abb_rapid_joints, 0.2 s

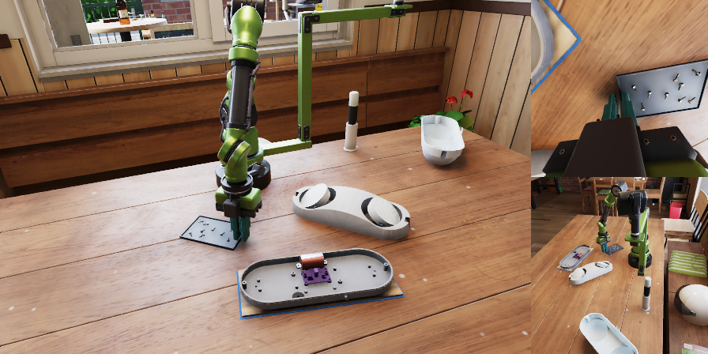R joints -11 21 -28 134 10 34 -3, 282 -76 19, -2 -1 -100, -62 -78 2, 10. Camera 967 -203 556, -84 24 -49, 30 95 -5
MoveAbsJ [-11.2,21.5,-28.3,133.6,10.4,34.1,-2.9], vmax, fine, tool0;
g_MoveTo 9.5;

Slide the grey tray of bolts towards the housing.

MoveAbsJ [-13.3,17.6,-31.8,131.6,1.2,40.6,-3.8], vmax, fine, tool0;
g_MoveTo 13.1;
